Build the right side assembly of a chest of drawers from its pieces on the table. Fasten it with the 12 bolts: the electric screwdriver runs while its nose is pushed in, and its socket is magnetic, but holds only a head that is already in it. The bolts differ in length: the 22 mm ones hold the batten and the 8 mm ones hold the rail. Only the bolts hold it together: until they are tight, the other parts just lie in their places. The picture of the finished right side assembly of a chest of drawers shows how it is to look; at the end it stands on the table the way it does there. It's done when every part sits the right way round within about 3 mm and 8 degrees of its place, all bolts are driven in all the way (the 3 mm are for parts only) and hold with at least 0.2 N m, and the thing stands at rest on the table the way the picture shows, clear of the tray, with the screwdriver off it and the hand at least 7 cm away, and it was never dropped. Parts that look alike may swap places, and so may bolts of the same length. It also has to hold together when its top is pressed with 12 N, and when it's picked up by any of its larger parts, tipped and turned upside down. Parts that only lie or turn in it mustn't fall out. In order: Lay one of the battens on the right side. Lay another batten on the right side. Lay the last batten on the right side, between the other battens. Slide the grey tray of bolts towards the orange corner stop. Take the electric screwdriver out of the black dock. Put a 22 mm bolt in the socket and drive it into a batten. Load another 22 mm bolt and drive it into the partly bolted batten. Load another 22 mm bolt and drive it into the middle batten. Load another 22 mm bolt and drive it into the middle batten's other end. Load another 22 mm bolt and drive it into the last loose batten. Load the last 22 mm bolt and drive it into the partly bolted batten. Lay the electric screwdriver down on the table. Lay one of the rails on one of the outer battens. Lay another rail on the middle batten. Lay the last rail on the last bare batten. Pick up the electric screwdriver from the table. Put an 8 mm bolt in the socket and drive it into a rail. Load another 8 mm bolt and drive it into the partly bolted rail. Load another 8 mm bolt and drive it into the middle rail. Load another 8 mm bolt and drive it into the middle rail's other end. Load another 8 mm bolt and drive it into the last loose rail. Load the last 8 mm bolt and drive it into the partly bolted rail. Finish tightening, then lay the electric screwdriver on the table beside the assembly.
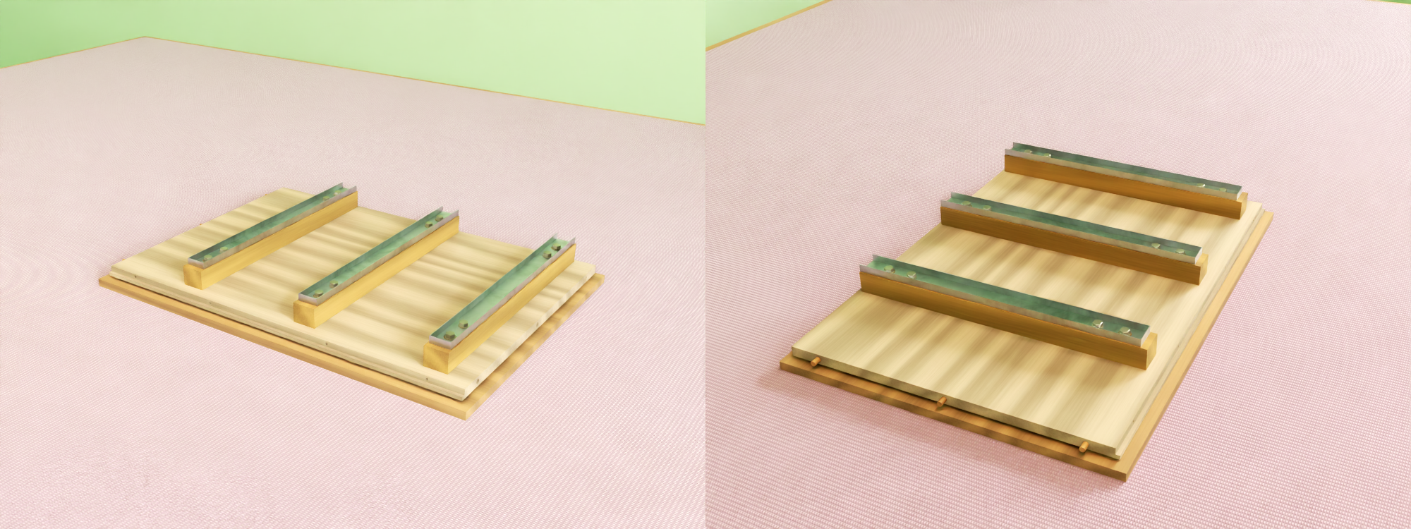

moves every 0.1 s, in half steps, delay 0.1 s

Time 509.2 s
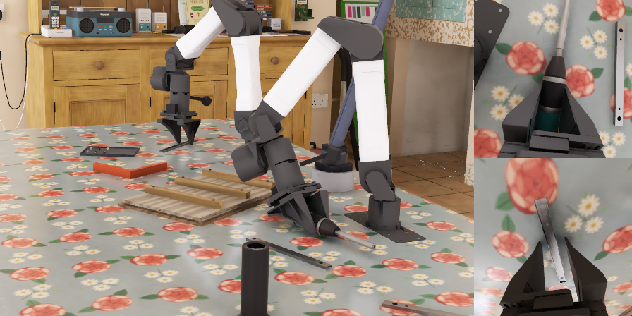C513 R463620808498600492590499457039 L542621606528586458418499443034

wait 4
R499506506502498501460
hold
R500506504
hold
hold
L498496488
hold
L498500490
L498502490496504500500
L495504491
L494506493499504502500
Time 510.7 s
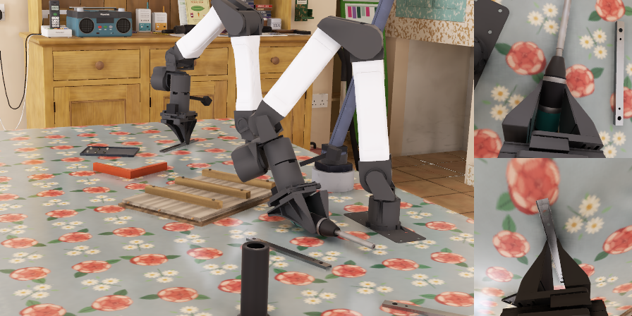C513 R463621808498600493591499458013 L542621606528586458418499443034

L493508495
L491510496500502504514
L491510496500502504504
L494510499500502504506
hold
hold
